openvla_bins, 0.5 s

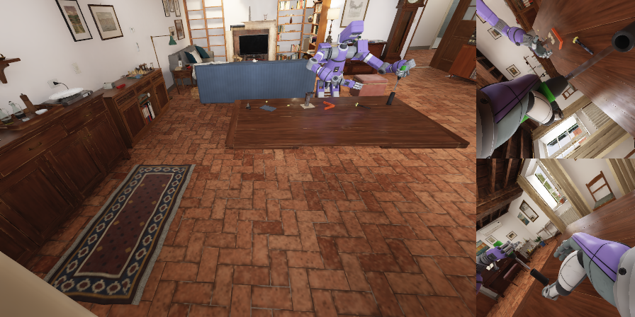R 1159 -714 1905, 97 6 25, 17 57 -80, 69, tips 15 5 124, 21 89 125, 4 89 125, -13 90 122. L 1457 -729 1750, -22 70 -68, 95 -1 -32, 0, tips 18 -39 124, 18 -46 124, 6 -40 74, -10 -39 71. Base. Camera 1571, -5 -80 -59

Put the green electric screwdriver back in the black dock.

128 128 128 128 128 128 184 128 128 128 128 128 128 128 128 128 128 128 128 129 140 136 128 129 127 0 128 128 128 128 128 128 128 128 128 128 128 128 128 128 128
